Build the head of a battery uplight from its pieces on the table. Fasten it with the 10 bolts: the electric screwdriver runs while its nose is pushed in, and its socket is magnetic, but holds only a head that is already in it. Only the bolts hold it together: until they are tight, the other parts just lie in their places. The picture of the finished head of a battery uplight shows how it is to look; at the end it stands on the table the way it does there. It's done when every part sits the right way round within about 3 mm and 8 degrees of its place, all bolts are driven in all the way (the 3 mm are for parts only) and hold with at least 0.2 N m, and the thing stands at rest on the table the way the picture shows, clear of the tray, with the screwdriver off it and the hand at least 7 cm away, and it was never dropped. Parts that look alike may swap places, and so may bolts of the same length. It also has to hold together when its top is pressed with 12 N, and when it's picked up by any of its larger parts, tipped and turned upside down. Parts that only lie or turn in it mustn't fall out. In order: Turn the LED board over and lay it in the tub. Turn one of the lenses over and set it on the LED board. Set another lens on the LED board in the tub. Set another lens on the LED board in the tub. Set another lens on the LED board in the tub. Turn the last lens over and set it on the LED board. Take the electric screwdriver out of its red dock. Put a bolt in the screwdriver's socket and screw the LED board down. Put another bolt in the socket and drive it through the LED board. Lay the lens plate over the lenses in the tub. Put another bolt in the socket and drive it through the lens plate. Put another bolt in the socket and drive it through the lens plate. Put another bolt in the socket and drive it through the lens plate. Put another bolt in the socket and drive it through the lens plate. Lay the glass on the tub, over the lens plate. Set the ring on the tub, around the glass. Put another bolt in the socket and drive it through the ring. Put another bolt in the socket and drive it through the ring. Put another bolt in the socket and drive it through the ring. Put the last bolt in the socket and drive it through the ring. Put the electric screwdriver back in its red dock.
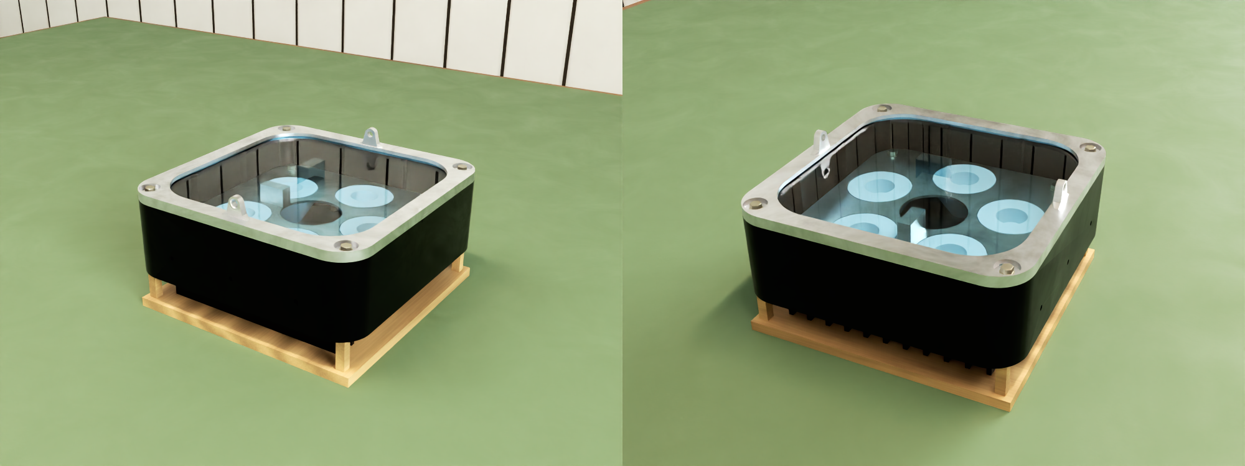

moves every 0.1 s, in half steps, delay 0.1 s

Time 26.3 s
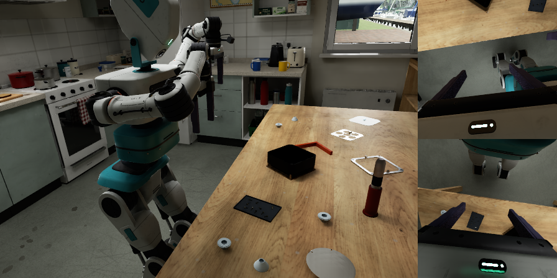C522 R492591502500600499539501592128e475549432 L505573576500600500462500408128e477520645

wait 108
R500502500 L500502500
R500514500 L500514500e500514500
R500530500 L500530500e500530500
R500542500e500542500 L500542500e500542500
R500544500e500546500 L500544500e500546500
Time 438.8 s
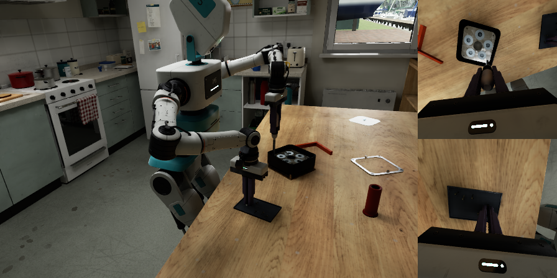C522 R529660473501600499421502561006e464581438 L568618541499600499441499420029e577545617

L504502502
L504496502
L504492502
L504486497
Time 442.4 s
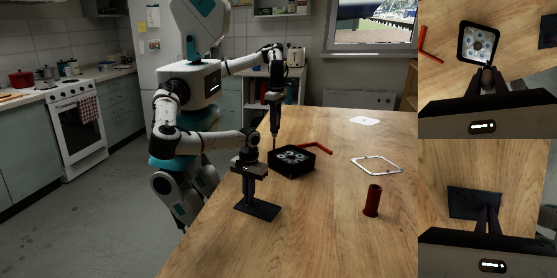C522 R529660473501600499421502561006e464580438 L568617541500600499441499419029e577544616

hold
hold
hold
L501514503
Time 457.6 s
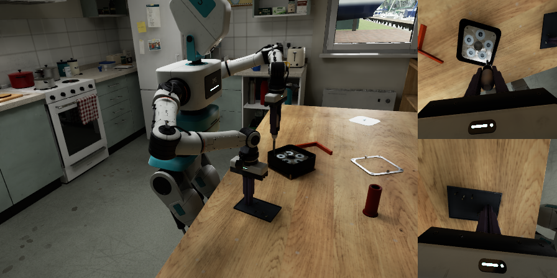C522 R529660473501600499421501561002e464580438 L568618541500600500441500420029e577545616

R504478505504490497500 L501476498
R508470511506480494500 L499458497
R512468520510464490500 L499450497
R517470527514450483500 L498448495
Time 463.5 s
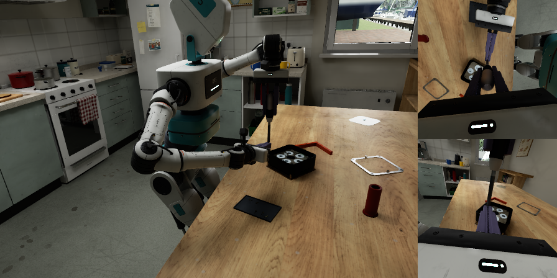C522 R556624518558517580581501441001e448595443 L556591519500600499405500532029e567538593

R501494503515500490500
R501494503515500490500 L500502500
R501494503512498491500 L500500500500500500500
hold
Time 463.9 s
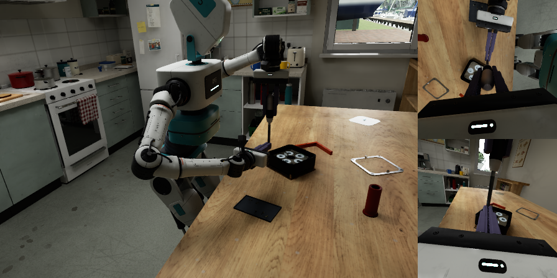C522 R557624519559506581581501441002e447602446 L556591519500600500405500532029e567538593

R500498500
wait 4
R500496500501500498514
R500498500501500498510
hold
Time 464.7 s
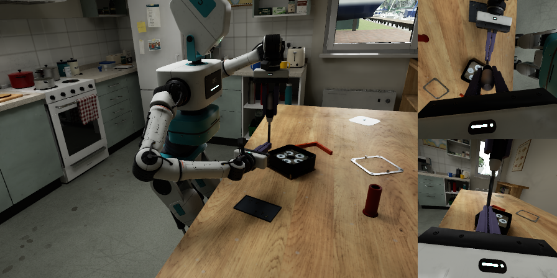C522 R557624519558504581581500442002e447602446 L556591519500600500405500532029e567538593

L500502500
R500502500
hold
L500492500
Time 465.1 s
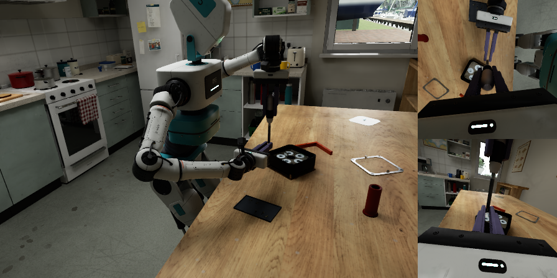C522 R557623519558503581581500442012e447602446 L556592519500600500405500532029e567538593

L500488500
L500482500
L500478500
L500472500
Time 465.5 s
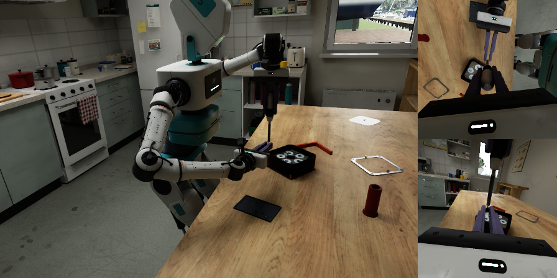C522 R557624519558503581581500442012e447603446 L556589519500600500405500532029e567537593

L498472499
L498476499
L500480500
L499484502
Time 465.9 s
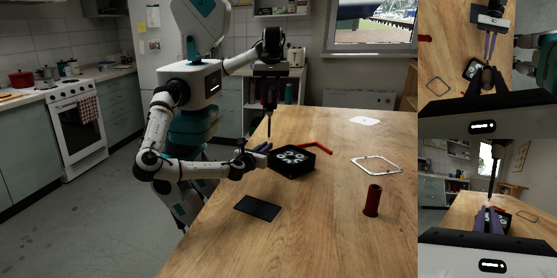C522 R557624519558503581581500442012e447603446 L556584519500600500405500532029e565535592

hold
L500496500
hold
hold
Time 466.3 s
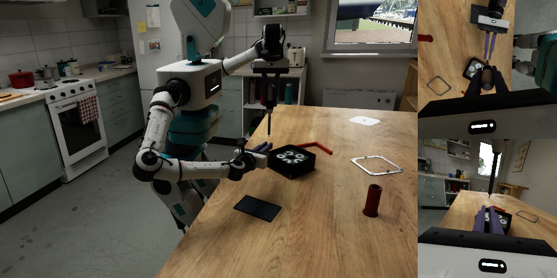C522 R557624519558503581581500442012e447603446 L556582519500600500405500532029e565534592

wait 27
R499502497496500500503 L505504498500494500500
R498506492488500498500 L514512499500482500500
R492514485474498493500 L530524498500464500500
R488524475458494489500 L552538496500444500500e509512505
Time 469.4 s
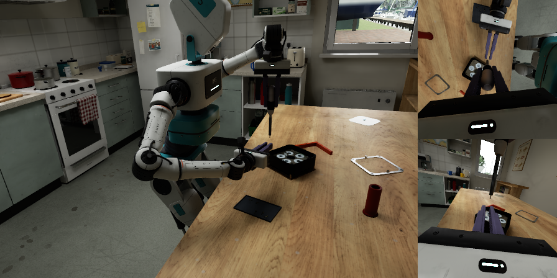C522 R556624518558508581581495442015e446599445 L559584519500600500403500522029e566536592

R486528467444490486494 L566552495500428500500
R484532462436486484500 L576562493500414500500
R482534458432480484500 L574568494500410500500e509528496
R479534455431476485500 L565570494498412499500
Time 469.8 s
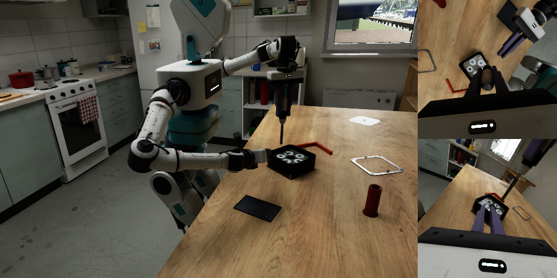C522 R553630510554536576583463459015e446588440 L574597518499600500406499465029e568541592

R480532453432472486500 L548564496499424497500
R478532452433466489500 L529556497501442498500
R476534451436462493500 L514542499500462500500
R478534452438460494500 L505526498498482499500
